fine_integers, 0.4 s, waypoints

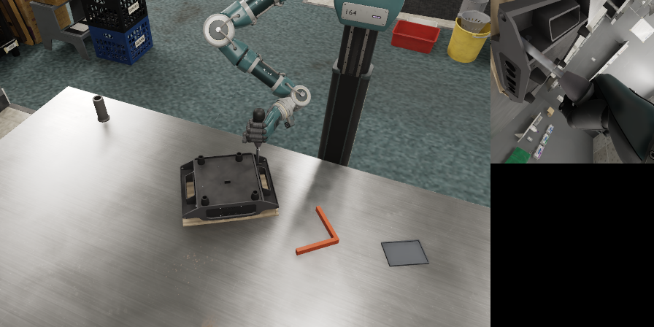R 448 -244 172, 43 -90 -10, 88 44 -18, 0, tips 36 63 103, 19 34 73, 6 33 72, -8 28 68, -21 28 67. Base. Camera 1330 145 1010, -65 -27 -71, -39 92 1
44837,-24429,17193,8084,15759,-9691,0,3609,6277,10267,1949,3428,7287,567,3300,7205,-841,2828,6828,-2096,2793,6696,0,0,0

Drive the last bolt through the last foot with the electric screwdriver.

44864,-24412,16917,8127,15820,-9647,0,3427,6509,10154,2146,4328,5490,623,4211,5518,-1043,4107,5503,-2230,4082,4693,0,5,0
